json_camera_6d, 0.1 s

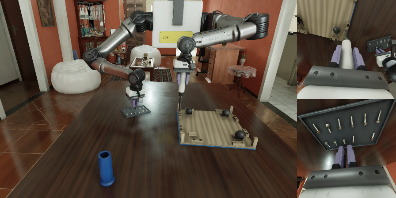R -81 26 1049, -11 82 56, -88 18 -44, 9. L 167 -89 890, -1 92 39, -100 -2 1, 30. Base. Camera 466, 1 -92 -39
{"right": {"position": [-0.081, 0.026, 1.049], "rotation": [0.462, 0.540, -0.703, -0.880, 0.178, -0.441], "gripper": 0.009}, "left": {"position": [0.167, -0.089, 0.890], "rotation": [-0.013, 0.389, -0.921, -1.000, -0.016, 0.007], "gripper": 0.030}, "base": [0.000, 0.000, 0.000]}

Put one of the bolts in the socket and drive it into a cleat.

{"right": {"position": [-0.080, 0.036, 1.053], "rotation": [0.444, 0.544, -0.712, -0.889, 0.171, -0.424], "gripper": 0.010}, "left": {"position": [0.168, -0.085, 0.891], "rotation": [-0.013, 0.389, -0.921, -1.000, -0.017, 0.007], "gripper": 0.001}, "base": [0.000, 0.000, 0.000]}
